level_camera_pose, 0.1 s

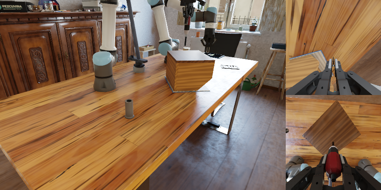R 281 69 1238, -1 100 0, -60 -1 -80, 30. L 510 286 1448, -1 98 -20, 98 -3 -20, 6. Camera 489, 0 43 90, 100 -1 0
R570517560499600500440499420030 L628571612499598480598497480006

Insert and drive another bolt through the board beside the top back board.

R570517560499600500440499420020 L618566606496595468598498481000
